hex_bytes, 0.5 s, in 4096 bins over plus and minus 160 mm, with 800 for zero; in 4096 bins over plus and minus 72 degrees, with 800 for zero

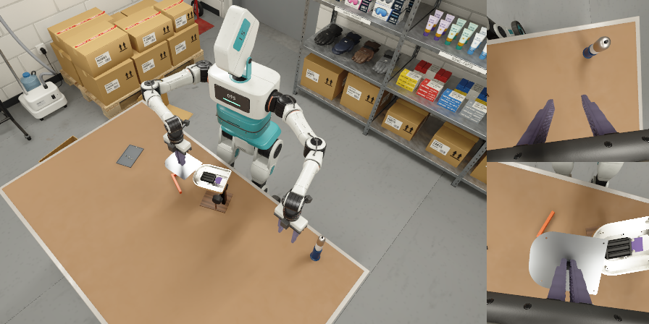R -295 1352 1053, 0 100 1, 80 0 -60, 7. L 184 1362 676, 0 100 0, 73 0 -68, 58. Base. Camera 1615, 0 79 61, 100 0 0

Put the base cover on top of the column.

A39CB183480580968DFFF8008008008008008008C7800800800
